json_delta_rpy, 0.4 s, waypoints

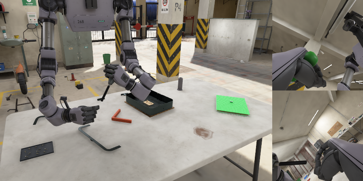R 532 -96 245, 7 100 4, 95 -8 31, 0, tips 15 42 108, 21 50 109, 5 45 65, -12 42 58, -28 39 53. L 386 -23 388, -74 -66 15, -48 34 -81, 6, tips 16 -18 127, 19 -33 115, 5 -43 77, -11 -39 75, -26 -36 72. Base. Camera 1326 -280 641, -85 39 -37, 42 91 -1

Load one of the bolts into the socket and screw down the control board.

{"right": {"position": {"x": -0.7, "y": 1.0, "z": 1.2}, "rotation": {"roll": 1.2, "pitch": -0.4, "yaw": -0.7}, "thumb": {"thumb_x": 1.1, "thumb_y": 3.4, "thumb_z": -1.9}, "index": {"index_x": 0.0, "index_y": -3.0, "index_z": -2.1}, "middle": {"middle_x": 0.0, "middle_y": 0.0, "middle_z": 0.1}, "ring": {"ring_x": -0.1, "ring_y": 0.0, "ring_z": 0.1}, "little": {"little_x": -0.2, "little_y": 0.1, "little_z": 0.2}}, "left": {"position": {"x": 0.3, "y": -0.2, "z": 0.5}, "rotation": {"roll": 0.1, "pitch": -0.3, "yaw": 0.0}, "grip": 0.00, "thumb": {"thumb_x": -0.4, "thumb_y": -6.6, "thumb_z": -0.3}, "index": {"index_x": 0.0, "index_y": 0.9, "index_z": -0.6}, "middle": {"middle_x": 0.0, "middle_y": 0.6, "middle_z": -3.1}, "ring": {"ring_x": 0.0, "ring_y": -1.1, "ring_z": -9.0}, "little": {"little_x": -1.1, "little_y": -1.5, "little_z": -12.9}}, "base": {"forward": -0.1, "left": 0.2, "turn_left": 0.0}}
